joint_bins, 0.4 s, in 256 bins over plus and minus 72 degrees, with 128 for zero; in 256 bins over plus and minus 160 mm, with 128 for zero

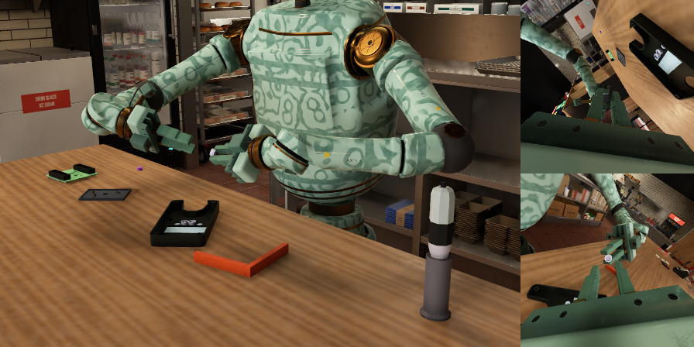R joints 75 19 -64 72 -73 91 -151, 489 48 950, -48 84 -25, 52 51 68, 28. L joints 43 58 -45 114 144 -50 -15, 455 112 931, 9 -97 -20, 70 21 -68, 15. Torso joints 239. Base. Camera 1209 1150 1266, -61 -74 -28, -76 64 -2

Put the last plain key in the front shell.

128 128 128 128 128 128 128 65 135 122 124 127 120 131 135 0 128 128 128 128
